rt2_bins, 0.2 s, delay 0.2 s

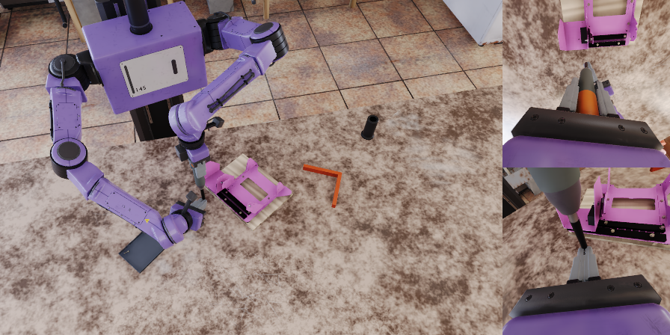R 502 -10 796, -54 61 -58, 75 67 0, 2. L 489 1 971, 2 0 -100, 99 11 2, 30. Base. Camera 1162 -136 1932, -52 24 -82, 41 91 0

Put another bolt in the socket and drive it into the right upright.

0 128 128 128 128 128 128 210 128 128 128 128 128 128 255 128 128 128
